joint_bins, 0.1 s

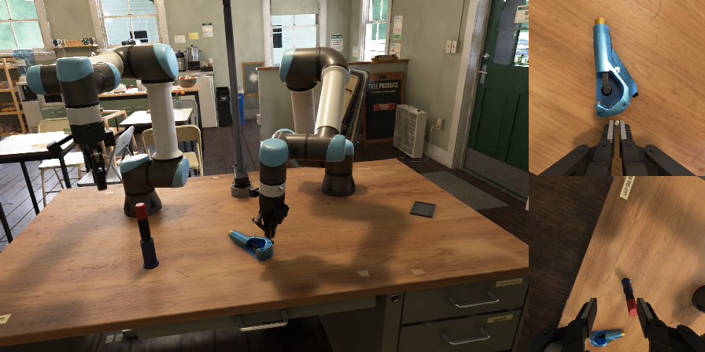R joints -13 -2 95 92 90 53, 553 -398 330, 1 0 -100, -91 -41 0, 54. L joints 24 23 98 112 84 -126, 513 48 98, -18 -4 -98, -50 86 6, 5. Camera 1472 -83 659, -92 12 -37, 14 99 -4

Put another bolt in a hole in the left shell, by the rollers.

128 128 128 128 128 128 161 125 134 120 119 119 119 0
